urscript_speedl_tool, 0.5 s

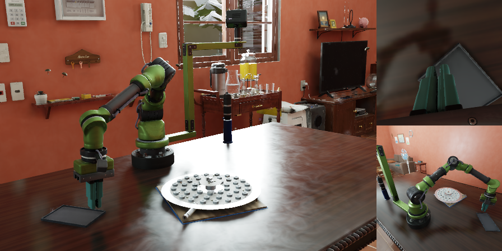R -267 417 974, -6 100 0, -80 -5 -60, 6. Camera 1228, -1 21 98, 100 3 0

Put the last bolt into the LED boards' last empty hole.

speedl(in_tool([0.081, -0.191, -0.068, -0.27, 0.66, -0.14]), a=5)
rq_move(255)
